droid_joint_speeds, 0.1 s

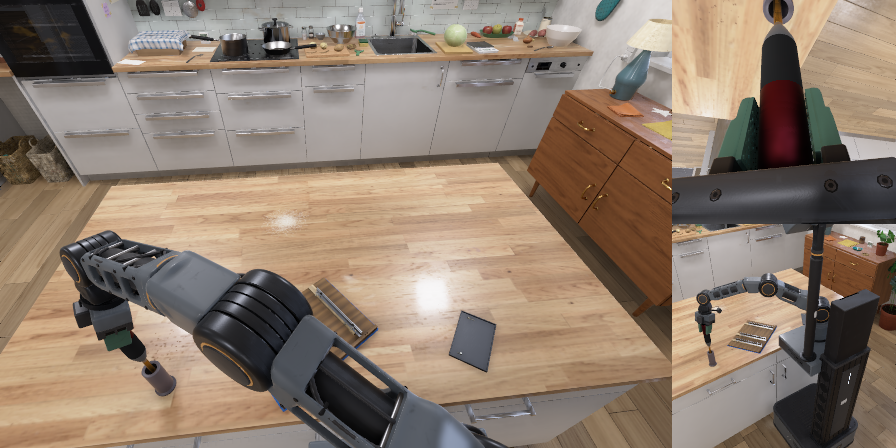R joints -57 56 52 14 66 111, 365 554 257, -13 21 -97, -85 -53 0, 35. Torso joints 555. Base. Camera 23 161 829, 73 -5 -68, -7 -100 0

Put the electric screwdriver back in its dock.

[0.00, 0.15, 0.09, 0.03, -0.23, -0.07, 1.00, 0.001, 0.000, 0.000, 0.00]
